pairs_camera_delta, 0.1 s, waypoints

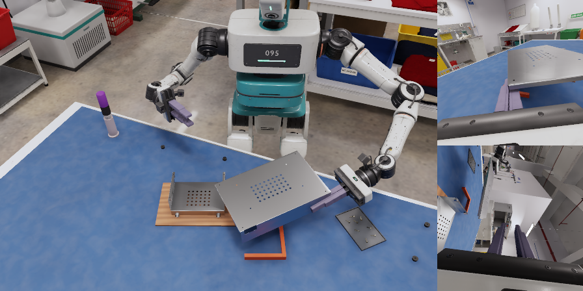R -104 -91 1296, 57 45 -69, -13 -78 -62, 24. L 295 191 1174, -87 49 -4, -38 -63 68, 0. Base. Camera 1111, -5 -71 -70

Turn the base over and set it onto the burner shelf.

R: position x=-13 y=-9 z=+9 rotation rx=-0.3 ry=+1.5 rz=+1.0 | L: position x=-25 y=+0 z=-1 rotation rx=+0.0 ry=+0.8 rz=+2.0 grip=-1 | base forward=+0 left=+0 turn_left=-13.3
